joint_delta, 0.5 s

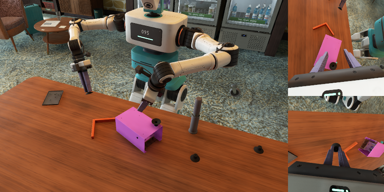R joints 66 70 -73 120 -92 64 -134, 424 -213 113, 18 40 -90, -4 92 40, 18. L joints 104 51 -102 84 -50 85 -41, 465 200 224, -21 -47 -86, -92 -21 34, 67. Torso joints 336. Base. Camera 1130 641 837, -68 -45 -59, -55 83 0

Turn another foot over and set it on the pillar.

R386520543533634166485494 L338411608316688531207499 T506 B500500500
